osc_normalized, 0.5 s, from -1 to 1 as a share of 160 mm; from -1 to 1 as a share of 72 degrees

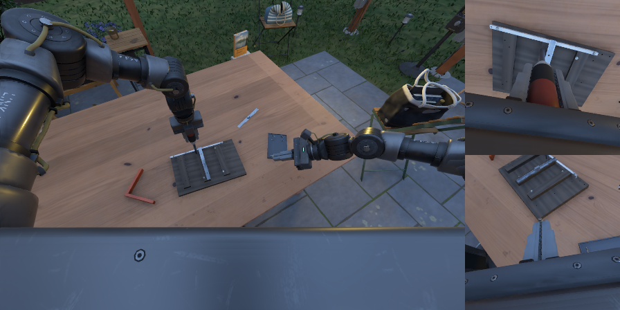R 451 -171 152, 13 81 -57, 99 -13 4, 2. L 546 167 151, 0 1 -100, 34 -94 -1, 32. Base. Head 0 60. Camera 115 -1 752, 50 0 -87, 0 -100 0

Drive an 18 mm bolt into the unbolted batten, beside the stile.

[-0.267, 0.188, -0.056, 0.357, -0.022, -0.017, 0.99, 0.000, 0.003, -0.002, 0.000, 0.000, 0.000, 0.81, 0.000, 0.000, 0.000, 0.000, 0.000]
